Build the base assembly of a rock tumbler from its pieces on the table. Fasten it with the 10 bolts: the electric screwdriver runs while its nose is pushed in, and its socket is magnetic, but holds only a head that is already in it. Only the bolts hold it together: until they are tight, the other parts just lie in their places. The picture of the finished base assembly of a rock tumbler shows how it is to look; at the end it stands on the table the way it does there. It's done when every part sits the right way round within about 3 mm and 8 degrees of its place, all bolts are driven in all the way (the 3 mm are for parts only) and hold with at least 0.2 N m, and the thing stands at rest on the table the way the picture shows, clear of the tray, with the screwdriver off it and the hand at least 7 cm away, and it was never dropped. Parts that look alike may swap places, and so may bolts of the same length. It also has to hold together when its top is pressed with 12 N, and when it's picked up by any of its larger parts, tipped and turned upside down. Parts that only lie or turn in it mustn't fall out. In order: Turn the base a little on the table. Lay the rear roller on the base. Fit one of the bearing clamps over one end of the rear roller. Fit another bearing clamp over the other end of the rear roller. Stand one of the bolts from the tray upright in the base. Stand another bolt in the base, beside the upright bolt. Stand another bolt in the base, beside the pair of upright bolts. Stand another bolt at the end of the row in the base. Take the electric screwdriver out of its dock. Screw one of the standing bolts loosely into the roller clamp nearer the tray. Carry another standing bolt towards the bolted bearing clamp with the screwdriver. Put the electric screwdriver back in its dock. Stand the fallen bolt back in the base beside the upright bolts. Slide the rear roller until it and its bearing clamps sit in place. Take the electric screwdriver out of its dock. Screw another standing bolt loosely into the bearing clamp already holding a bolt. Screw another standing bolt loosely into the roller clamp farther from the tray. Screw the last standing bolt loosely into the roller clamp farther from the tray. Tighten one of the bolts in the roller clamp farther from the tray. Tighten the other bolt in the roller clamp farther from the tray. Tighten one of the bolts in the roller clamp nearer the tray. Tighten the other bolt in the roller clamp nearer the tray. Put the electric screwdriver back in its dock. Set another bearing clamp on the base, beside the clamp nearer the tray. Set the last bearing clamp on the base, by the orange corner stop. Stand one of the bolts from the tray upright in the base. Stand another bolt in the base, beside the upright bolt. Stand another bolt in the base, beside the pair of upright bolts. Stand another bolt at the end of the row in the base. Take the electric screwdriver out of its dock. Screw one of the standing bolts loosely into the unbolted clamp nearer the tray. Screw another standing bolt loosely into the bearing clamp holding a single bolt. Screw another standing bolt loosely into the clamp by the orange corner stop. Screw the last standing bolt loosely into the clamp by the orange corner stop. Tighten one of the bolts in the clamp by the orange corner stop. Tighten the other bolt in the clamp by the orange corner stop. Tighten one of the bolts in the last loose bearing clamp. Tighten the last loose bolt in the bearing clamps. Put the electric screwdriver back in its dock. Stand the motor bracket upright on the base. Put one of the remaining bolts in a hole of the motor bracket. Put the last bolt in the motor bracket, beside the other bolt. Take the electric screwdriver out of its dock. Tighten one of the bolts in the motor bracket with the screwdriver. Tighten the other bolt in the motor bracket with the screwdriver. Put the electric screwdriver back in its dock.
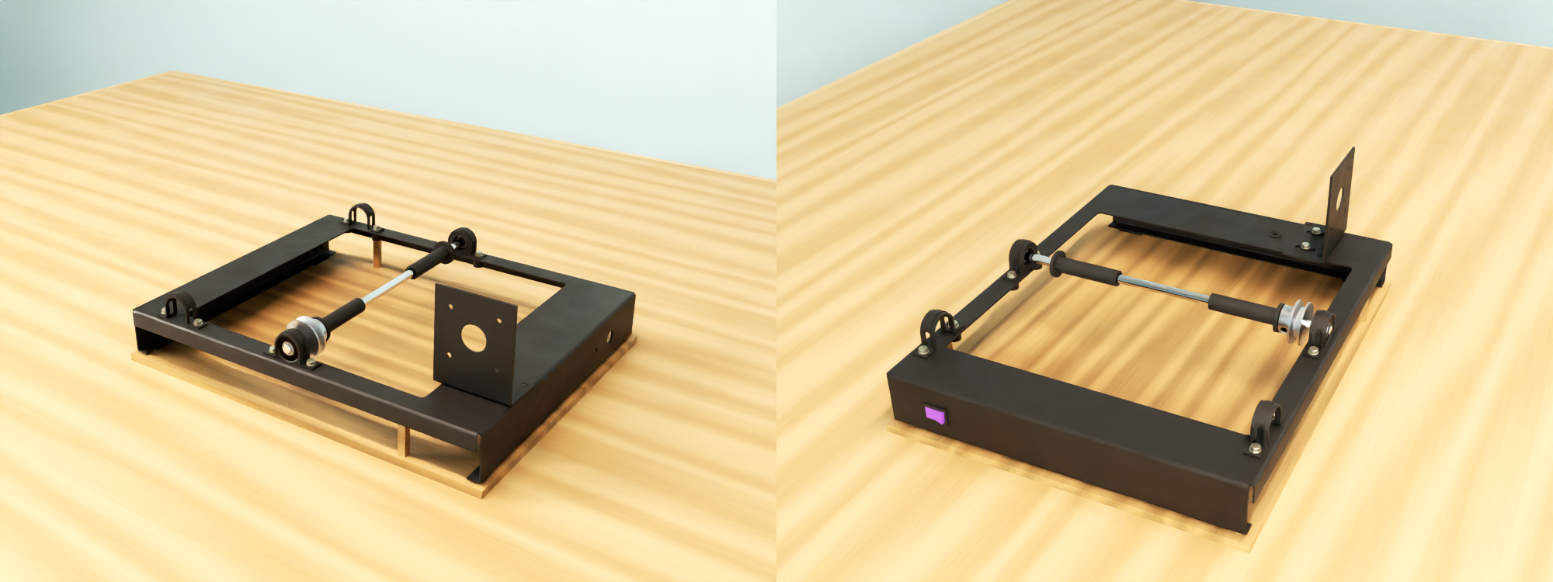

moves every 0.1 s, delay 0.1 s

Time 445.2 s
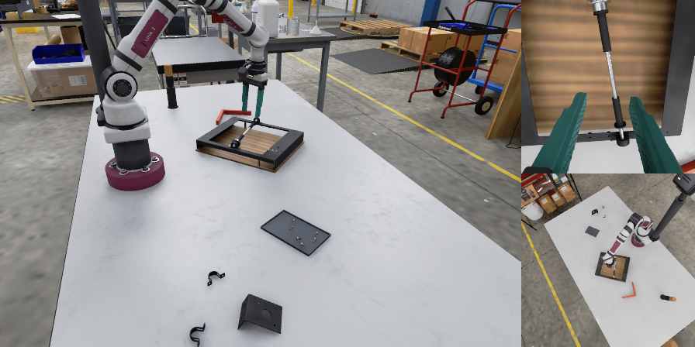C532 R491614536492600502415492553045

R495496509499483494500
R495497508499485495500
R497499505500491497500
hold
hold
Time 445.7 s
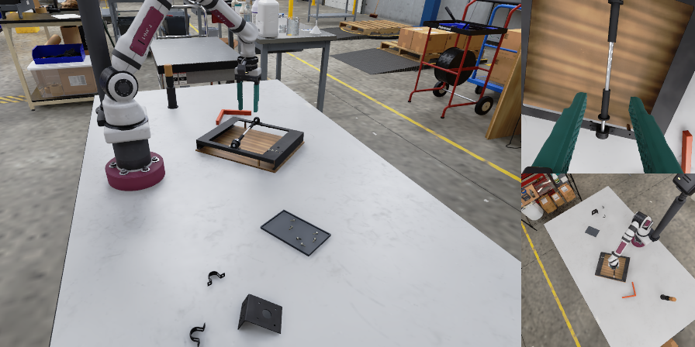C532 R489613540500600500405500531045

hold
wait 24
R500504500500500500468
R501513500
R501521500499501500500
R500525499
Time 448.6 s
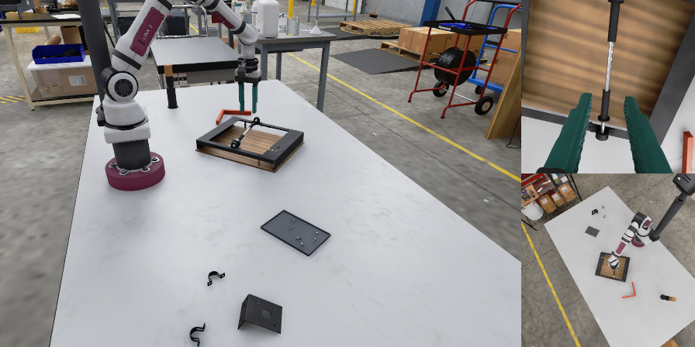C532 R489615540500600500405500531027

R500524499
R500521499
R500518500
R500515500
R500512500
